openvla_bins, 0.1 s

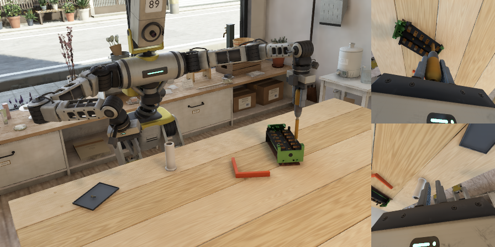R -187 97 1333, 27 72 63, -96 22 16, 14. L 442 -83 1419, 5 92 40, 39 35 -85, 30. Base. Camera 760, -5 -92 -40

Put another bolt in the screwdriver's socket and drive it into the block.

113 135 123 129 148 148 34 128 128 128 128 128 128 46 128 128 128
